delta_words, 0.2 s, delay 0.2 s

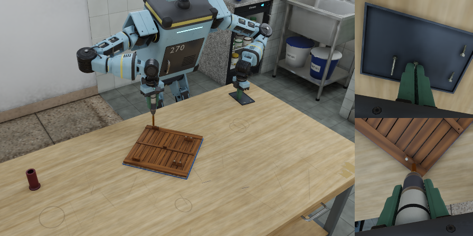R -100 975 1515, 1 100 -1, -82 0 -57, 31. L 408 1128 1864, 0 100 0, 48 0 -88, 2. Base. Camera 1143, 1 57 82, 100 -3 0

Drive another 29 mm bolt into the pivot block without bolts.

R left 1 down 5 away 1 tipaway 0 close 30 L down 1 tipaway 0 close 2 B500500500
